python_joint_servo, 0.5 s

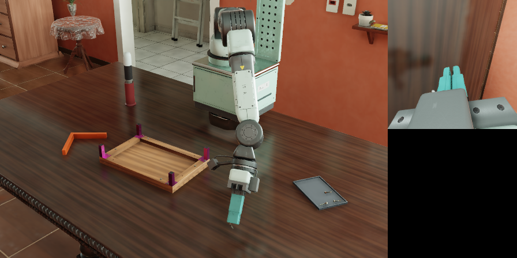R joints -40 72 5 68 -83 16 4, 569 424 59, 58 23 -78, 72 31 63, 6. Camera 1365 983 815, -67 -58 -46, -65 76 0
arm.servo_j([-0.690, 1.255, 0.094, 1.195, -1.456, 0.283, 0.076])
arm.gripper.move(0.006)

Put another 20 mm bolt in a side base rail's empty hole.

arm.servo_j([-0.644, 1.225, 0.134, 1.250, -1.230, 0.632, -0.131])
arm.gripper.move(0.004)
